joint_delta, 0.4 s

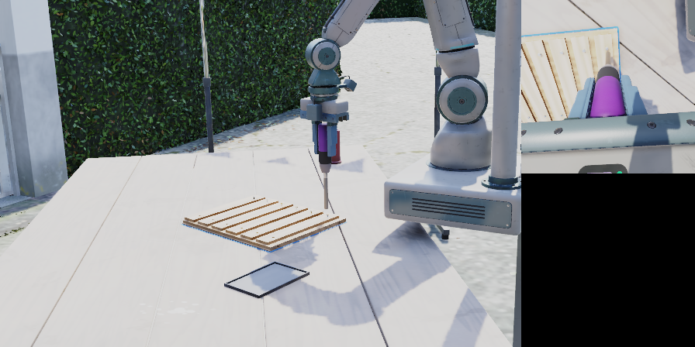R joints -16 8 22 135 -5 37 -35, 326 195 187, 0 0 -100, -97 24 0, 31. Torso joints 504. Base. Camera -453 1706 574, 52 -82 -25, -85 -53 -4

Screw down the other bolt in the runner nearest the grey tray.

R503510495514492477499471 B500500500
